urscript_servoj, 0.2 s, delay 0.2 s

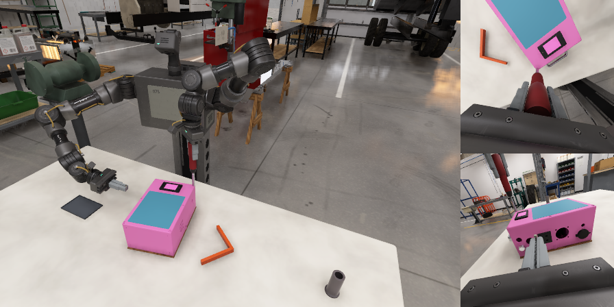R joints 76 40 -115 99 13 29 -114, 501 -49 128, 0 99 -16, 100 0 0, 2. L joints 141 31 -125 131 -58 28 -40, 403 225 290, 1 -1 -100, -71 -71 0, 35. Torso joints 683. Base. Camera 1212 567 838, -83 -19 -53, -25 97 4
servoj([1.3198, 0.7021, -2.0158, 1.7260, 0.2214, 0.5047, -1.9886]) # right
rq_move(251) # right
servoj([2.4613, 0.5442, -2.1776, 2.2919, -1.0121, 0.4867, -0.6939]) # left
rq_move(175) # left
set_torso([0.683])
set_base([0.000, 0.000, 0.0000])

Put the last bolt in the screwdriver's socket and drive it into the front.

rq_move(255) # right
servoj([2.4680, 0.5474, -2.1740, 2.2878, -1.0146, 0.4988, -0.6983]) # left
rq_move(204) # left
set_base([0.000, 0.000, -0.0004])
